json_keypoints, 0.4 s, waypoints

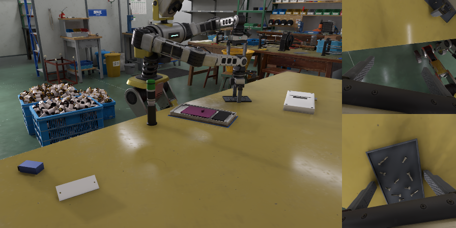R 468 105 12, 0 0 -100, 53 -85 0, 110. L 363 341 212, 0 0 -100, -57 -82 0, 110. Base. Camera 955 -1370 490, -50 79 -36, 85 53 0
{"right": {"points": [467.9, 105.1, 132.0, 434.1, 160.4, 12.0, 502.3, 50.2, 12.0]}, "left": {"points": [363.3, 341.0, 332.4, 326.3, 287.5, 212.5, 400.5, 394.2, 212.4]}, "base": [0.0, 0.0, 0.000]}

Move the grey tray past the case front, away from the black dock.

{"right": {"points": [468.4, 103.3, 167.2, 434.4, 158.6, 47.2, 502.6, 48.2, 47.3]}, "left": {"points": [363.6, 340.9, 332.5, 326.6, 287.5, 212.5, 400.9, 394.2, 212.5]}}
